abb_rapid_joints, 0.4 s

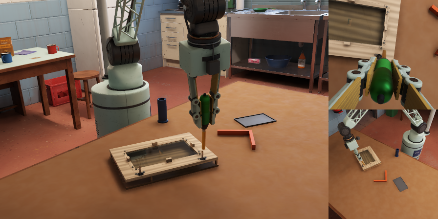R joints 85 37 91 5 62 -1, 130 -766 182, 7 18 -98, 100 6 8, 31. Torso joints 5. Base. Camera -252 -1659 574, 26 90 -35, 95 -29 -5
MoveAbsJ [84.7,36.8,90.8,5.3,61.8,-1.2], vmax, fine, tool0;
g_MoveTo 30.8;
Set_torso [5.1];
Set_base [0.0,0.0,0.0];

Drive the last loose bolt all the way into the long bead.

MoveAbsJ [84.7,36.6,91.8,5.4,59.9,-1.4], vmax, fine, tool0;
g_MoveTo 20.0;
Set_base [0.2,-0.1,0.0];
